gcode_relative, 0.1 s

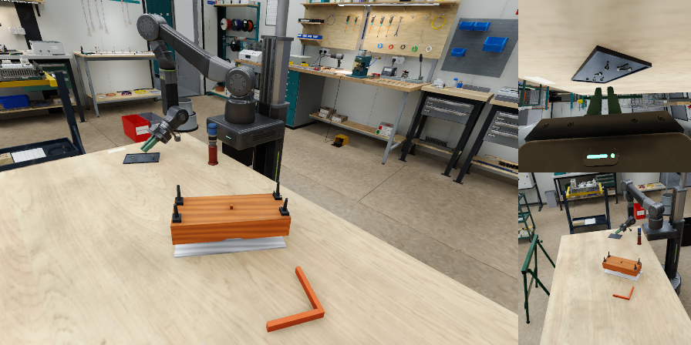R 445 -208 46, 83 4 -56, -8 100 -4, 10. Base. Camera 852 920 552, -63 -61 -48, -72 69 7

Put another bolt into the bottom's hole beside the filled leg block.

G91 G1 X0.5 Y-10.7 Z-1.6 A0.7 B-0.1 C-2.2 S10.0
